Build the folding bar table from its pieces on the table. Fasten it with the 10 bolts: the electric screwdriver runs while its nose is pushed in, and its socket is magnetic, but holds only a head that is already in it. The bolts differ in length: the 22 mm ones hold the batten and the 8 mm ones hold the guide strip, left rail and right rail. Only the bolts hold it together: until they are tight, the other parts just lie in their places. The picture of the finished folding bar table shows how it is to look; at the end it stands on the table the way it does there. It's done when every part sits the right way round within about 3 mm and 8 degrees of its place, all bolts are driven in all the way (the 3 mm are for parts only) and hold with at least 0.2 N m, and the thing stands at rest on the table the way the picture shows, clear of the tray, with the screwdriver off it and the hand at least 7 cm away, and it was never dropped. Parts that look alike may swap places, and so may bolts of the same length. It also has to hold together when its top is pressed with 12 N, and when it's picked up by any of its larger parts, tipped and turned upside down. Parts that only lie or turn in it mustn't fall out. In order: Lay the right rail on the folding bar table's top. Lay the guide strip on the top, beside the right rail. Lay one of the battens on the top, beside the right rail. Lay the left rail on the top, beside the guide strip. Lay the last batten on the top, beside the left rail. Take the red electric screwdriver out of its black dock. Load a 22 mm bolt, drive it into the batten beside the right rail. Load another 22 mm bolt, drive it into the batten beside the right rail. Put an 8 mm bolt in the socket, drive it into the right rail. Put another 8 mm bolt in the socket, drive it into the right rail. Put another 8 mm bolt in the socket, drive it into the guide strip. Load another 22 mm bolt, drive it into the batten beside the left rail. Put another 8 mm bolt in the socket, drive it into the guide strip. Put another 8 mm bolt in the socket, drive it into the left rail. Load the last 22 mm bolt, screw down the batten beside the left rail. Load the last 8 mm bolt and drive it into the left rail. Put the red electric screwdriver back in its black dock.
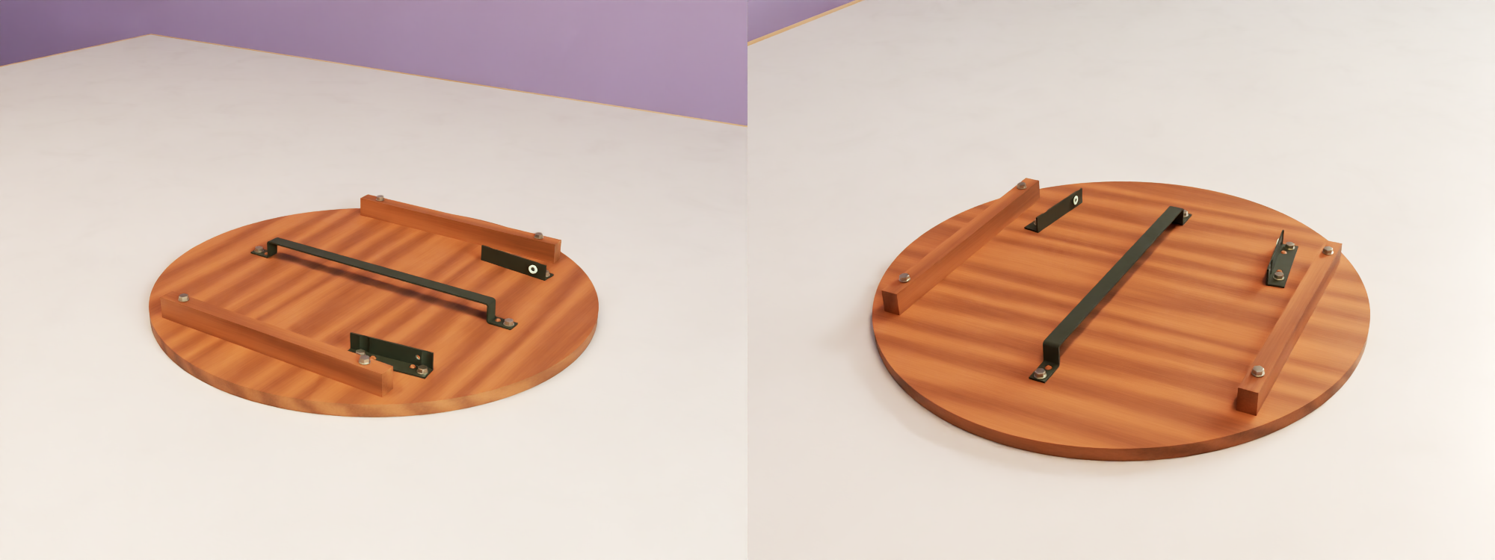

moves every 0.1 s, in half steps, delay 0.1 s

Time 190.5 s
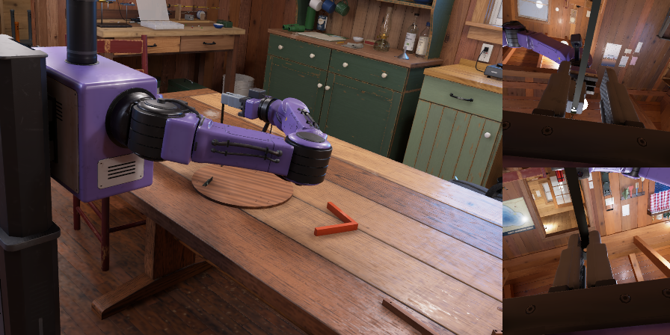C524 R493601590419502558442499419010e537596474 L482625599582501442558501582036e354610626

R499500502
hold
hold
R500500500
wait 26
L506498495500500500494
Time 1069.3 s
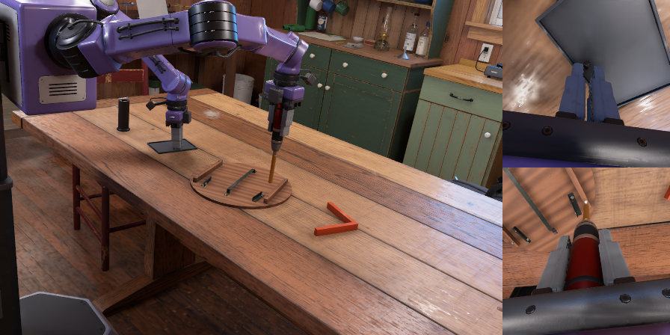C524 R532614566500600500574500433031e486541498 L455664650506600499522500598010e385563671

L474506509503540511500
L479508506504530509500
L488514505503518505500
L494514500501508502500
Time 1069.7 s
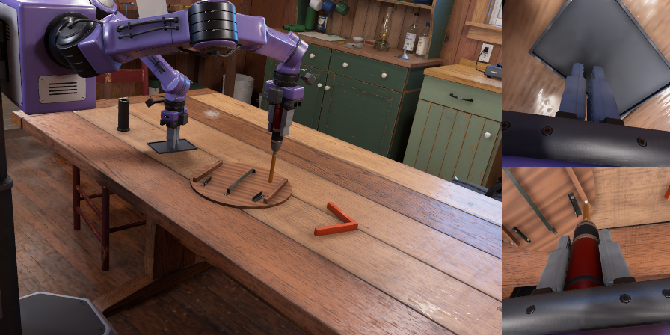C524 R532614566500600500574500433031e486541498 L452665651500600500540500592010e385564671

L498510499
hold
hold
hold
hold
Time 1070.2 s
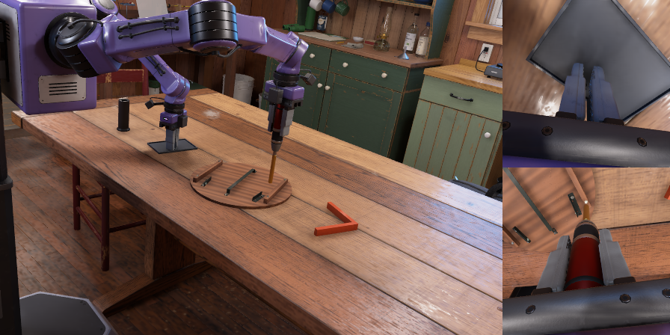C524 R532614566500600500574500433031e486541498 L452667651500600500541500591010e385564671

hold
hold
hold
hold
L500500500500500500497
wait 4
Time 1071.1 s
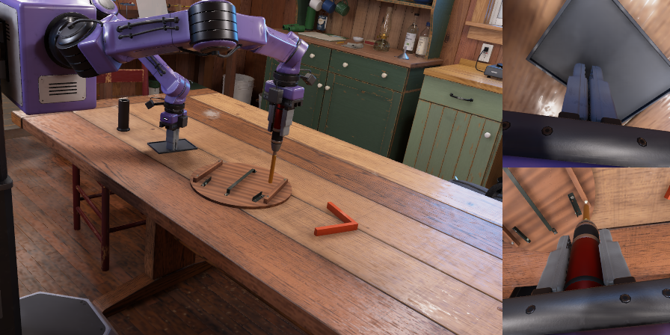C524 R532614566500600500574500433031e486541498 L452667651500600500541500591006e385564671

L498500499500500500496
hold
hold
L499500502500500500509
hold
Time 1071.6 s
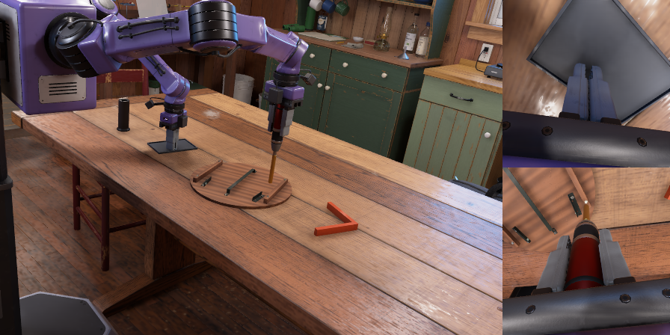C524 R532614566500600500574500433031e486541498 L452667651500600500541500591006e385564671

hold
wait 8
L500498500
L498490506
L498484514
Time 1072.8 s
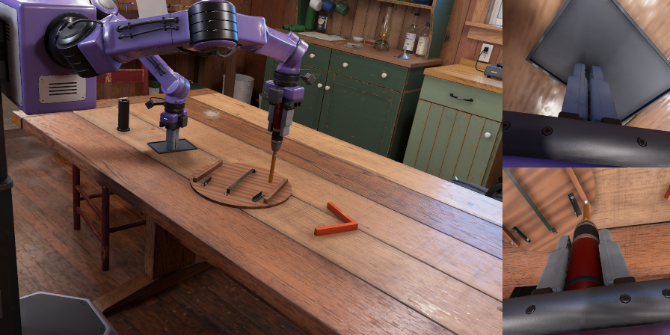C524 R532614566500600500574500433031e486541498 L452666651500600500541500591007e385564671

L495486526
L492496533e484506512
L494506527
L496512513
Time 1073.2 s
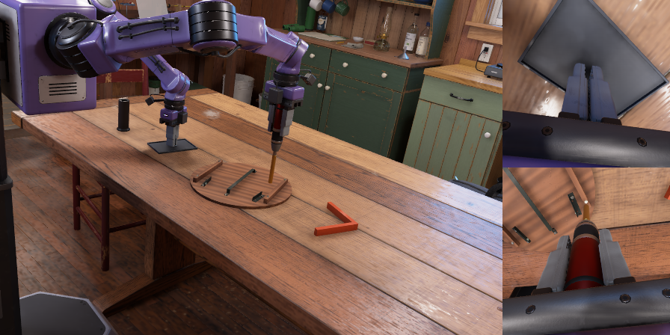C524 R532614566500600500574500433031e486541498 L451665656500600500541500591007e383564673

L499510504
L498506499500500500514
L498502499500500500504
L498500499500500500497
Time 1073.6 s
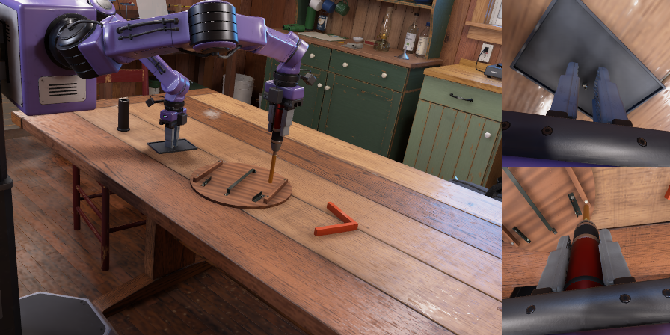C524 R532614566500600500574500433031e486541498 L451667656500600500541500591021e383565673

hold
L500500500500500500497
hold
L500500500500500500497
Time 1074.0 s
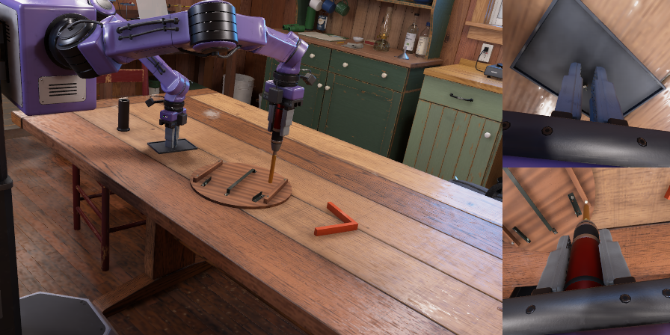C524 R532614566500600500574500433031e486541498 L451667656500600500541500591015e383565673

hold
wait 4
L500498500500500500503
hold
hold
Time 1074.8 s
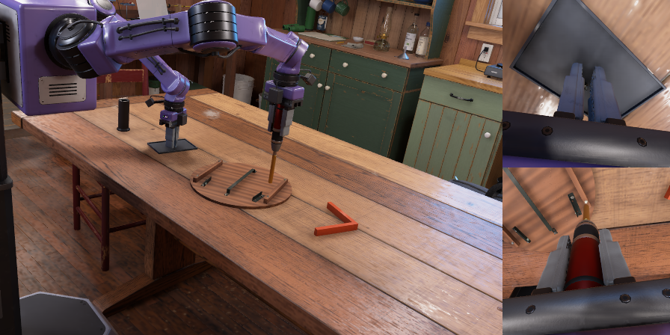C524 R532614566500600500574500433031e486541498 L451667656500600500541500591015e383565672

L498500499500500500497
hold
hold
hold
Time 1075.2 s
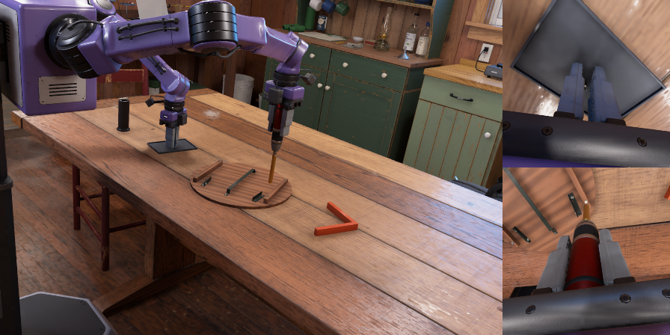C524 R532614566500600500574500433031e486541498 L451667656500600500541500591012e383565672

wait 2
L500500500500500500503
hold
L500500500500500500497
L500498500
L500490500501498498500
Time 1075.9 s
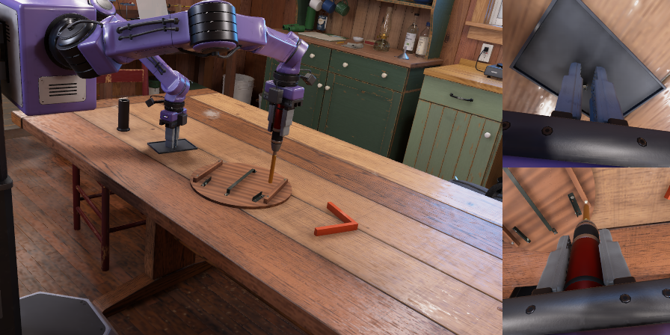C524 R532614566500600500574500433031e486541498 L451667656499600500541500591011e383565672

L502480501501494498500
L511480499500482494500
L520488495496468491497
L527496493495460488509
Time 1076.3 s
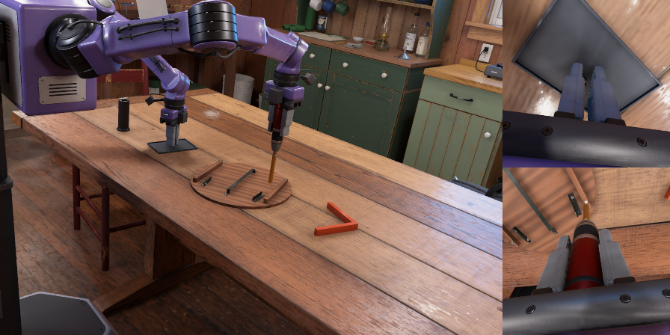C524 R532614566500600500574500433031e486541498 L452664656502600500535499594007e383563673

L529498494495458488503e503502497
Re500500500 L524498495497464489500
L518498497498472491500e502500499
L511496499500482494500
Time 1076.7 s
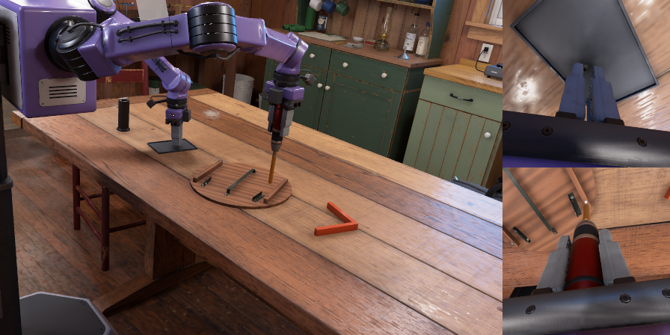C524 R532614566500600500574500433031e486542497 L457664655508600499513500599010e384562672

hold
hold
hold
hold
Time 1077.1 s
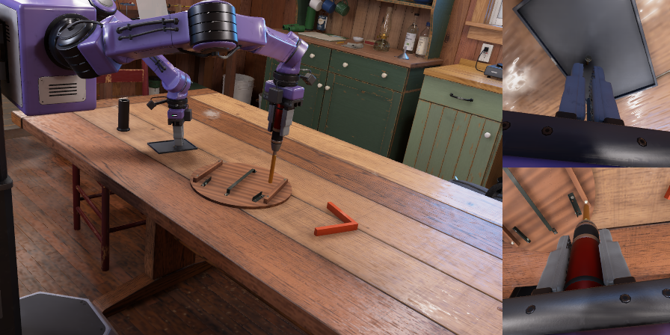C524 R532614566500600500574500433031e486541498 L457664655510599499507500600010e384563672

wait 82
L499504498500504500500
L499510496500506500500
L501514496
L501514498
L499510502
